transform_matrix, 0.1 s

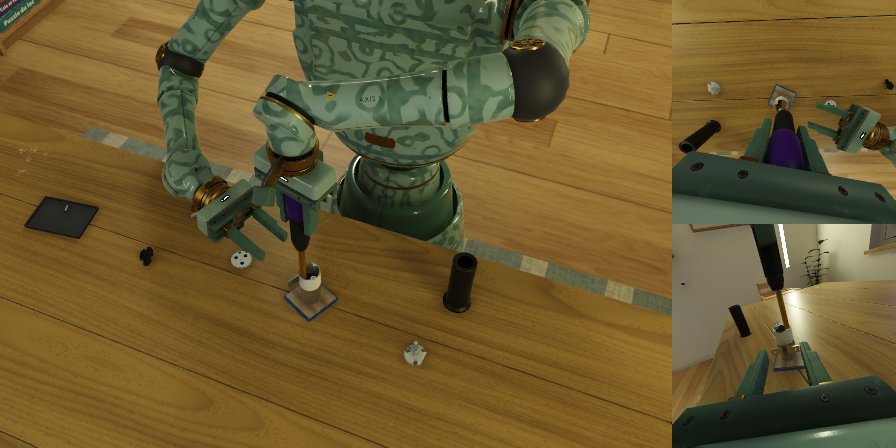R 443 -97 80, 34 93 -14, 94 -34 1, 44. L 481 -19 214, 1 0 -100, -28 -96 0, 35. Base. Camera 1075 285 989, -60 -25 -76, -37 93 -1
right matrix: 0.042 0.939 0.340 0.443 0.131 -0.343 0.930 -0.097 0.990 0.006 -0.138 0.080; gripper: 0.044
left matrix: 0.961 -0.277 0.006 0.481 -0.277 -0.961 0.001 -0.019 0.006 -0.002 -1.000 0.214; gripper: 0.035
base: 0.000 0.000 0.000

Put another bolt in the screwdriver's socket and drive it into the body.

right matrix: 0.042 0.939 0.340 0.444 0.133 -0.343 0.930 -0.097 0.990 0.007 -0.139 0.079
left matrix: 0.961 -0.278 -0.002 0.480 -0.278 -0.961 0.000 -0.019 -0.002 0.001 -1.000 0.209; gripper: 0.000
